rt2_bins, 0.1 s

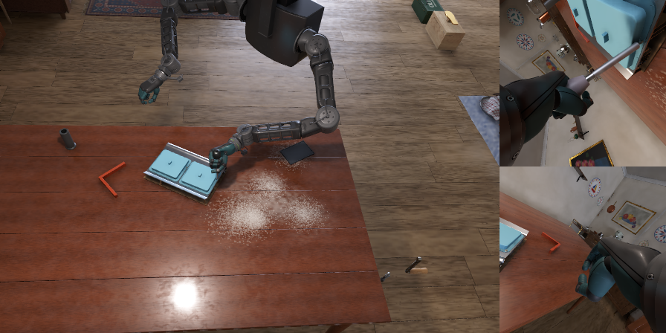R 619 -261 149, 42 0 -91, 91 0 42, 3, tips 17 34 106, 18 60 108, 6 43 74, -10 40 66. L 685 264 178, 80 60 -6, -59 80 6, 0, tips 36 -63 103, 20 -35 71, 6 -34 70, -9 -31 65. Base. Camera 1318 882 1419, -49 -35 -80, -66 74 8

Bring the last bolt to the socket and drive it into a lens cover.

0 128 128 128 128 128 128 248 128 128 128 128 128 128 128 128 128 128 128 128 128 128 127 128 128 128 255 128 128 128 128 128 128 128 128 128 128 128 128 128 128 128
